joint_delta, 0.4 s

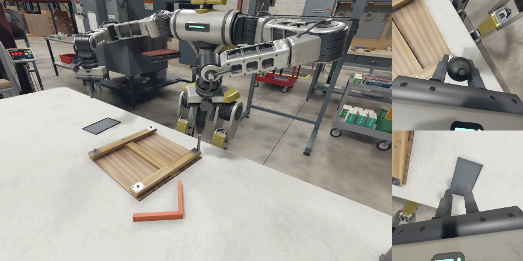R joints 65 65 -73 108 79 -87 6, 411 -311 172, 0 0 -100, 58 -82 0, 24. L joints 88 59 -105 119 107 -69 -81, 306 165 179, -30 -31 -90, -71 71 -1, 36. Torso joints 459. Base. Camera 857 522 481, -73 -49 -48, -58 82 4

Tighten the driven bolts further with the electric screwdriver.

R501498500498500499500500 L488496494494491507496490 B500500500
